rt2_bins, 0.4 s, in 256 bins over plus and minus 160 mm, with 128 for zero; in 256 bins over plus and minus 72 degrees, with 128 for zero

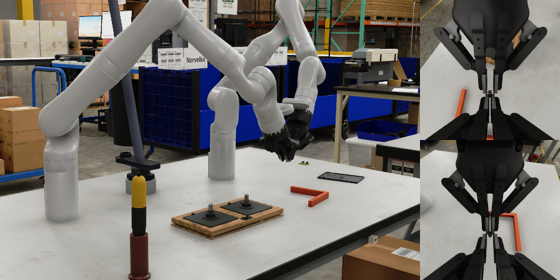R 405 242 913, -17 65 -74, 97 26 0, 11. L 393 285 910, 15 -57 -81, -97 -26 0, 2. Camera 1469 -1156 1275, -69 70 -18, 71 71 1

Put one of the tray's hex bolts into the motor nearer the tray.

0 128 128 128 128 128 129 255 128 128 128 128 128 128 255
